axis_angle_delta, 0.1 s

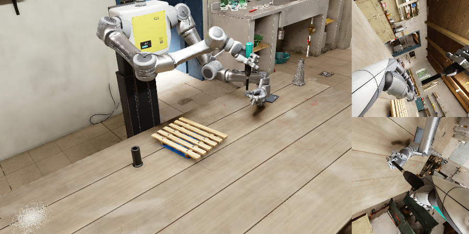R 753 152 350, 96 6 -26, -18 85 -50, 0, tips 25 83 120, 25 78 91, 6 49 78, -12 46 76. L 692 164 175, -19 -94 28, -98 21 3, 0, tips 19 -45 122, 20 -56 123, 7 -49 67, -11 -46 60. Base. Camera 1603 -912 876, -71 50 -50, 61 79 -7

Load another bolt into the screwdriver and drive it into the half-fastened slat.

right position: -0.1 0.1 -0.3; rotation: 0.44 0.81 0.38 0.4; thumb: 0.3 1.3 -1.1; index: 0.0 -0.3 -0.3; middle: 0.0 0.0 -0.4; ring: 0.0 0.1 -0.3
left position: 0.0 0.0 0.0; rotation: 0.92 0.32 0.23 0.1; thumb: 0.5 -0.8 -0.3; index: 0.2 0.8 -0.5; ring: 0.0 0.0 0.0
base: 0.0 0.0 0.0
